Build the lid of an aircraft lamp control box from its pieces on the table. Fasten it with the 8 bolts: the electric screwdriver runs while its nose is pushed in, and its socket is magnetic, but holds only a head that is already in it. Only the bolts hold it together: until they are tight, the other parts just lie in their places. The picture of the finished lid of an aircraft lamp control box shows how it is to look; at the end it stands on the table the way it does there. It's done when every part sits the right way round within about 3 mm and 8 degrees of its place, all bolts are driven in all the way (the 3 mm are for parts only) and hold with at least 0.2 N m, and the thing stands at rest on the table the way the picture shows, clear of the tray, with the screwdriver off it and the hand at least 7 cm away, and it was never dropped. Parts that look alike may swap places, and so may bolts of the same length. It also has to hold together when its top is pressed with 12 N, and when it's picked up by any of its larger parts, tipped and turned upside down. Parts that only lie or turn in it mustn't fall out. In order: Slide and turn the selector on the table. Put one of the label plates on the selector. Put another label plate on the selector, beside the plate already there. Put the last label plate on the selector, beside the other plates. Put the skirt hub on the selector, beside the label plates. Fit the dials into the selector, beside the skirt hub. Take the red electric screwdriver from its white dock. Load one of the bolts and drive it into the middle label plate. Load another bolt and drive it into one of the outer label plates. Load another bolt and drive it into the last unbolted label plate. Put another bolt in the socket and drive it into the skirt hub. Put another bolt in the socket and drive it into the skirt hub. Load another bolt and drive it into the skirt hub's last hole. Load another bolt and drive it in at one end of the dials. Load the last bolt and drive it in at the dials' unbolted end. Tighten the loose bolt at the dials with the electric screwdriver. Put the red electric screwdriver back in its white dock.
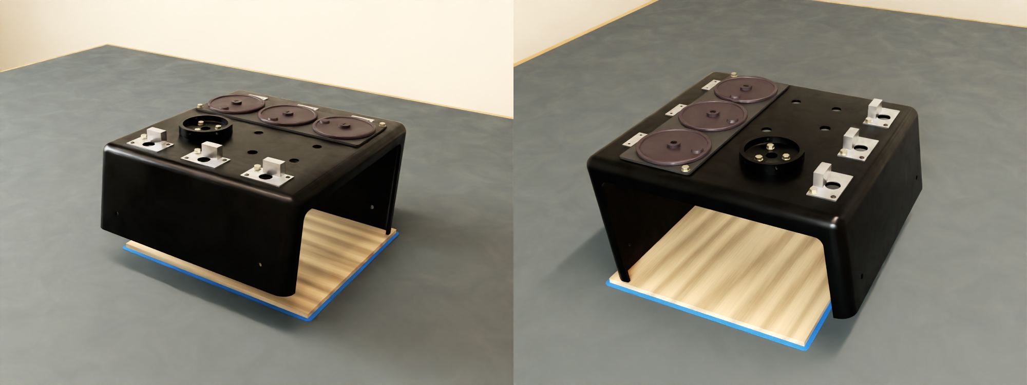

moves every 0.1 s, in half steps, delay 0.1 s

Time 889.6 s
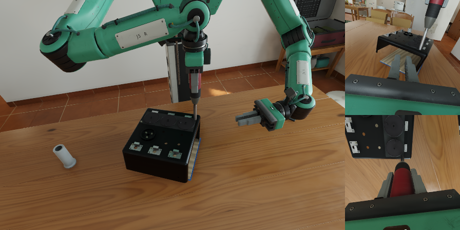C543 R510584376501600500511500599036e418546380 L544612363401508485485500599011e628583457

hold
hold
hold
hold
hold
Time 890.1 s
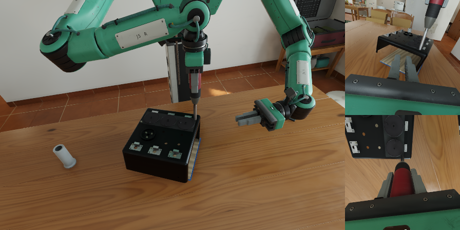C543 R510584376501600500511500599036e418546380 L544612363401508485485500599011e628583457

hold
hold
hold
hold
hold
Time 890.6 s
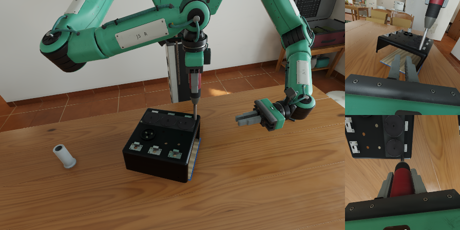C543 R510584376501600500511500599036e418546380 L544612363401508485485500599011e628583457

hold
hold
hold
hold
hold
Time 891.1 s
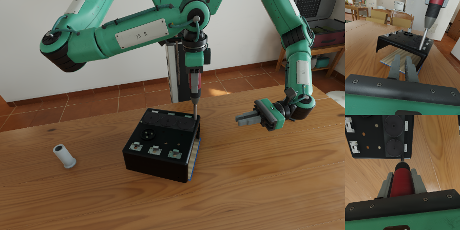C543 R510584376501600500511500599036e418546380 L544612363401508485485500599011e628583457

hold
hold
hold
hold
hold
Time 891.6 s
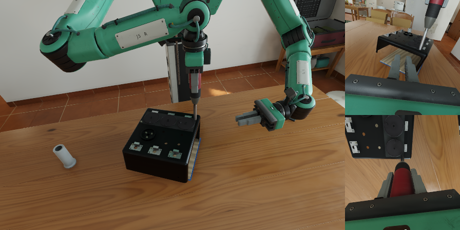C543 R510584376501600500511500599036e418546380 L544612363401508485485500599011e628583457

hold
hold
hold
hold
hold
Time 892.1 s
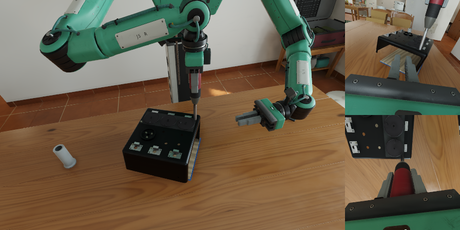C543 R510584376501600500511500599036e418546380 L544612363401508485485500599011e628583457

hold
hold
hold
hold
hold
